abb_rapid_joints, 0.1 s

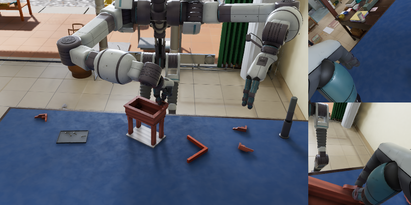R joints 111 26 -87 93 125 -86 -73, 591 49 972, -14 -6 -99, -77 64 7, 0, tips 22 45 153, 25 68 155, 8 56 79. L joints 142 69 -107 96 99 -58 1, 766 414 1132, -1 0 -100, -90 43 1, 119, tips 22 13 152, 30 -125 155, 6 -130 155. Torso joints 433. Base. Camera 1868 103 1803, -83 -6 -55, -7 100 0
T_ROB_R: MoveAbsJ [111.0,25.7,-87.2,92.8,125.1,-85.6,-72.7], vmax, fine, tool0;
T_ROB_R: g_MoveTo 0.0;
T_ROB_R: Set_thumb [21.6,44.8,153.2];
T_ROB_R: Set_index [24.6,67.7,155.3];
T_ROB_R: Set_middle [8.5,55.5,78.7];
T_ROB_L: MoveAbsJ [142.2,69.0,-106.8,96.2,99.2,-58.3,0.9], vmax, fine, tool0;
T_ROB_L: g_MoveTo 119.0;
T_ROB_L: Set_thumb [21.8,13.5,151.9];
T_ROB_L: Set_index [30.1,-124.7,155.1];
T_ROB_L: Set_middle [5.9,-130.3,154.6];
Set_torso [432.7];
Set_base [0.0,0.0,0.0];

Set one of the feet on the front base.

T_ROB_R: MoveAbsJ [110.7,26.0,-86.9,93.1,125.2,-86.1,-73.7], vmax, fine, tool0;
T_ROB_R: Set_thumb [24.2,56.4,149.5];
T_ROB_R: Set_index [26.7,55.1,151.1];
T_ROB_R: Set_middle [8.5,54.8,79.1];
T_ROB_L: MoveAbsJ [142.2,69.0,-106.8,96.2,99.1,-58.3,1.0], vmax, fine, tool0;
T_ROB_L: Set_thumb [21.7,13.6,152.2];
T_ROB_L: Set_index [30.2,-129.6,153.3];
Set_base [-0.1,0.0,0.0];
